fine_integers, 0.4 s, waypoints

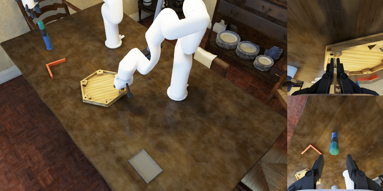R 451 -603 285, 1 0 -100, -80 -60 0, 56. L 320 116 75, -9 -37 -92, 97 -23 0, 6. Camera 828 887 1084, -42 -48 -77, -75 66 0
45067,-60287,28538,-28109,14017,-102,5615,31986,11648,7466,22498,17796,-4478,610

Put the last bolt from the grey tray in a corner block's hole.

45062,-60297,28539,-28109,14017,-100,5615,31951,11658,6752,22500,17793,-4463,0
